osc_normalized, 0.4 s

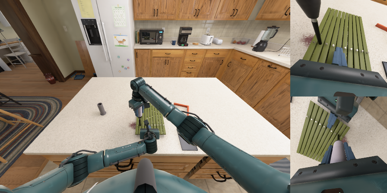R 523 36 173, 0 0 -100, -71 71 0, 34. L 500 -26 50, 83 0 -56, 0 -100 0, 0. Base. Head 0 39. Camera 113 0 634, 78 0 -63, 0 -100 0

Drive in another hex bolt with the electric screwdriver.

[0.000, 0.000, 0.000, 0.000, 0.000, 0.000, 0.99, 0.000, 0.000, 0.000, 0.000, 0.000, 0.000, 1.00, 0.000, 0.000, 0.000, 0.000, 0.000]
